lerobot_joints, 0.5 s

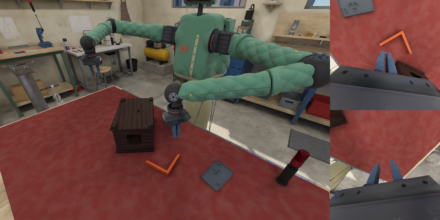R joints 108 71 -111 114 -86 84 -3, 676 -435 1041, -1 1 -100, 71 -71 -1, 30. L joints 92 57 -105 115 78 -83 118, 702 306 935, 6 14 -99, 84 -54 -3, 6. Torso joints 704. Base. Camera 1141 603 1434, -63 -53 -56, -65 76 1
{"right_j1.pos": 107.9, "right_j2.pos": 70.8, "right_j3.pos": -111.0, "right_j4.pos": 114.3, "right_j5.pos": -86.3, "right_j6.pos": 83.8, "right_j7.pos": -2.7, "right_grip.pos": 27, "left_j1.pos": 92.1, "left_j2.pos": 56.7, "left_j3.pos": -105.0, "left_j4.pos": 115.2, "left_j5.pos": 77.7, "left_j6.pos": -82.8, "left_j7.pos": 117.6, "left_grip.pos": 6, "t1.pos": 704.4, "forward.pos": 0.0, "left.pos": 0.0, "turn_left.pos": 0.0}

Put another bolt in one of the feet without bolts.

{"right_j1.pos": 107.8, "right_j2.pos": 70.8, "right_j3.pos": -111.3, "right_j4.pos": 114.4, "right_j5.pos": -86.4, "right_j6.pos": 83.4, "right_j7.pos": -2.6, "right_grip.pos": 27, "left_j1.pos": 95.3, "left_j2.pos": 41.1, "left_j3.pos": -106.5, "left_j4.pos": 116.2, "left_j5.pos": 66.1, "left_j6.pos": -98.6, "left_j7.pos": 134.3, "left_grip.pos": 0, "t1.pos": 708.8, "forward.pos": 0.1, "left.pos": 0.0, "turn_left.pos": 0.0}
